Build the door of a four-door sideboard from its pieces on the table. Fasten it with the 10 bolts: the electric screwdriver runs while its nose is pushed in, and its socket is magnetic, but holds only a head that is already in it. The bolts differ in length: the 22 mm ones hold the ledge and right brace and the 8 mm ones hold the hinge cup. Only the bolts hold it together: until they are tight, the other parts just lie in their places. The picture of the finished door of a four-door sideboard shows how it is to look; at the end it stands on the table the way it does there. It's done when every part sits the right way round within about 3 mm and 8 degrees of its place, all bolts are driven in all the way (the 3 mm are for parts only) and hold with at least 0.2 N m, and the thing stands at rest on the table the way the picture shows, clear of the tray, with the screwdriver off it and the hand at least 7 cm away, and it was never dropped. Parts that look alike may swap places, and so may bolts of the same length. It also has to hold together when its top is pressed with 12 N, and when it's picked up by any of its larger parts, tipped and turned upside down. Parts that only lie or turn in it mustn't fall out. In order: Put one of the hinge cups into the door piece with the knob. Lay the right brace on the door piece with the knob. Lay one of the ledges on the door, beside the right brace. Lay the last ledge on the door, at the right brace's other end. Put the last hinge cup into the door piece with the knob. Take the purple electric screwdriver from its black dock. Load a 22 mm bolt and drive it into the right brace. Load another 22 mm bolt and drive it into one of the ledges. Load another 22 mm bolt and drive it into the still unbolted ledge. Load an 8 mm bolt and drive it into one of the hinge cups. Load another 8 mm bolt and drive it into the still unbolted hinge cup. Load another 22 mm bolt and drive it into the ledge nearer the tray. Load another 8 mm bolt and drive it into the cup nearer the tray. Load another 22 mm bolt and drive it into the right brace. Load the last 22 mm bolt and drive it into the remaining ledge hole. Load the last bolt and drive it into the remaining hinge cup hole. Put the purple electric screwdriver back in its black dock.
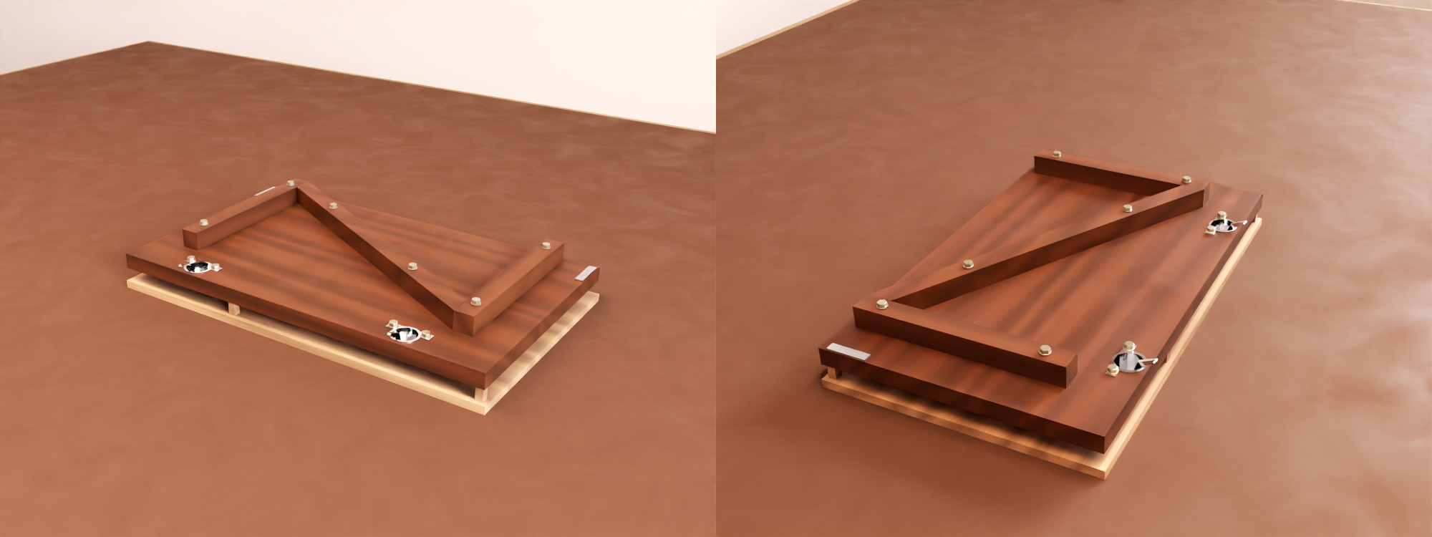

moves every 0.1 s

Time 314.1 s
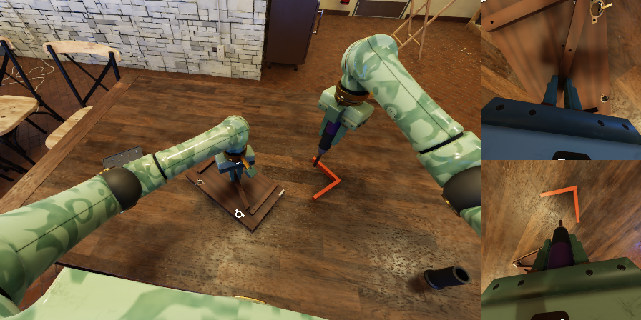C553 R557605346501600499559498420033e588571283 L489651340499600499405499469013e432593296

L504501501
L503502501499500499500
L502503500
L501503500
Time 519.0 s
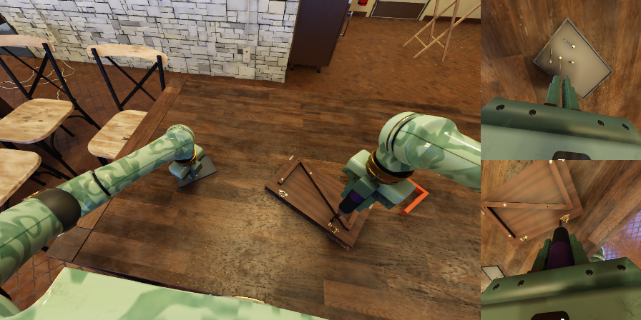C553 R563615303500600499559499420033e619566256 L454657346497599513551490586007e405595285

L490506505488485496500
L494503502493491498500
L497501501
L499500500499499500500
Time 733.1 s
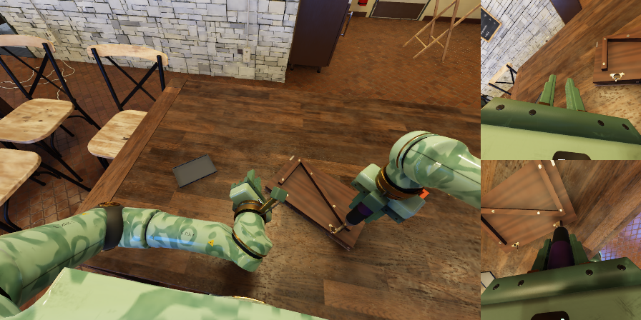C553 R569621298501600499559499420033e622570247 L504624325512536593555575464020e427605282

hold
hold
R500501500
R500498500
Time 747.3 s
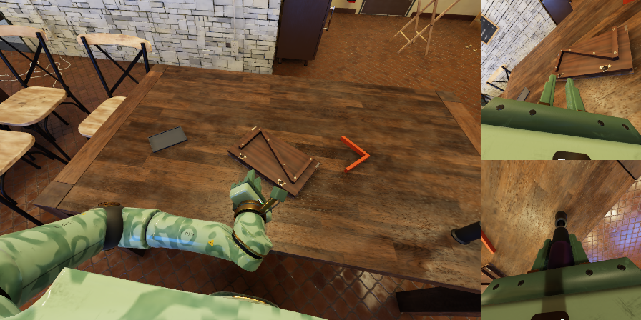C553 R665613297500600499560499420033e631553231 L504624325512536593555575464020e427605282

R500525500
R499520500
R499516499
R499511499
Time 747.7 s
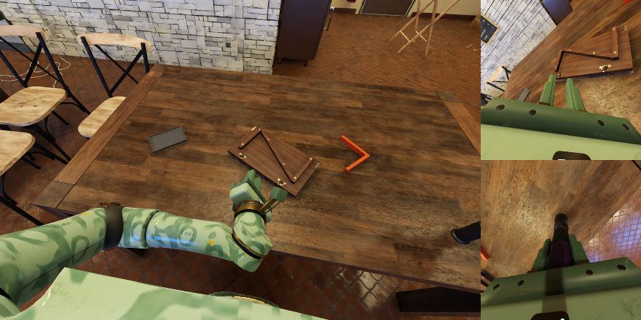C553 R665623297500600499560499420033e630557232 L504624325512536593555575464020e427605282

R499507500
R499504500
R499502500
R500500500
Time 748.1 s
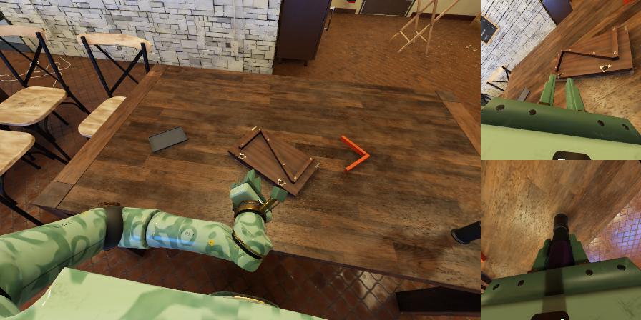C553 R665626297500600499560499420033e630558233 L504624325512536593555575464020e427605282

hold
hold
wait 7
R500500500500500499529
hold
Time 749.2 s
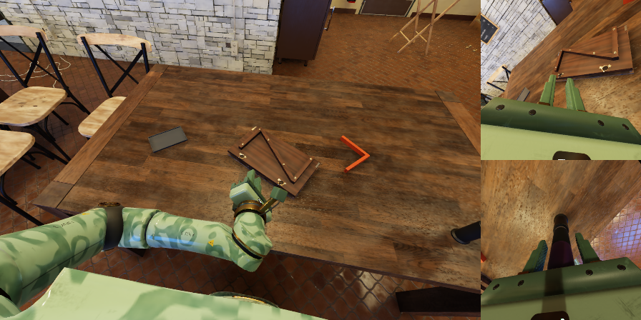C553 R665626297501600499560499420062e630558233 L504624325512536593555575464020e427605282

hold
hold
hold
R500496499
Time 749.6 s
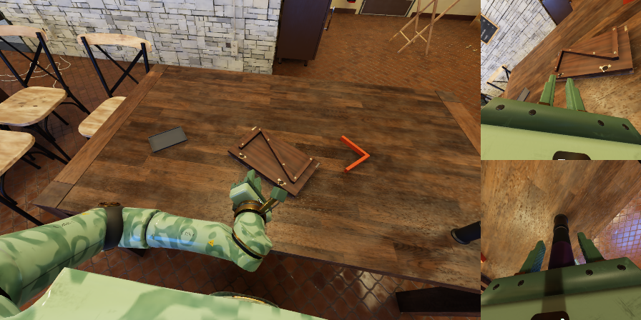C553 R665626297501600499560499420062e630558233 L504624325512536593555575464020e427605282

R500491499
R500482500
R500474500
R500468500
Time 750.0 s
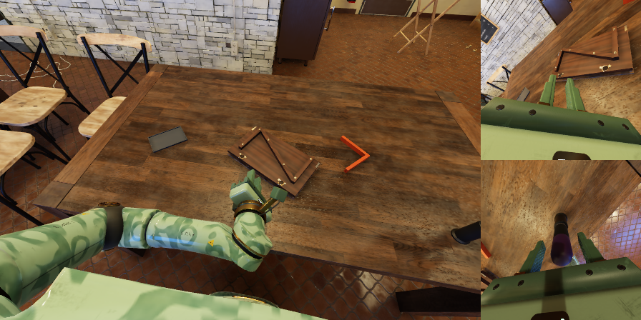C553 R665617297501600499560499420062e631556232 L504624325512536593555575464020e427605282

R500466499
R500466499
R499469500
R499477501
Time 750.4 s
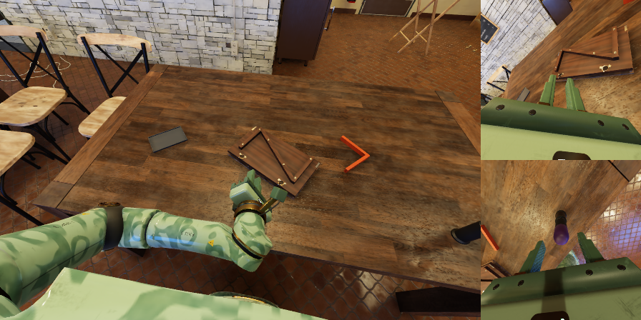C553 R665603297501600499560499420062e632551230 L504624325512536593555575464020e427605282

R500485501
R500492500
hold
hold
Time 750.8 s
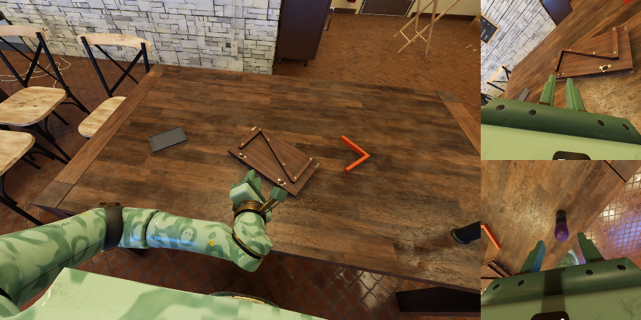C553 R665600297501600499560499420062e632550231 L504624325512536593555575464020e427605282

hold
hold
hold
hold
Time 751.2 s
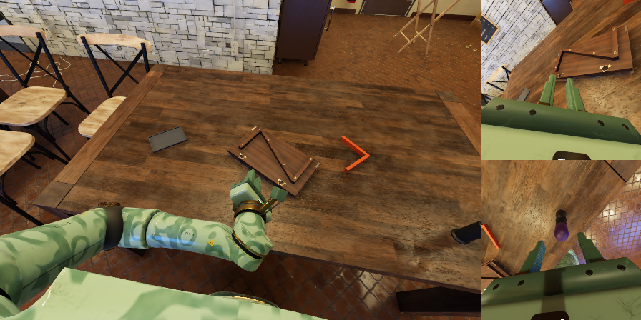C553 R665601297501600499560499420062e632550231 L504624325512536593555575464020e427605282

hold
hold
hold
hold
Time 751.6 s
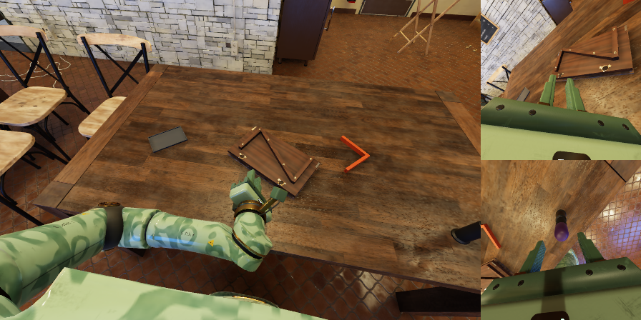C553 R665601297501600499560499420062e632550231 L504624325512536593555575464020e427605282

done
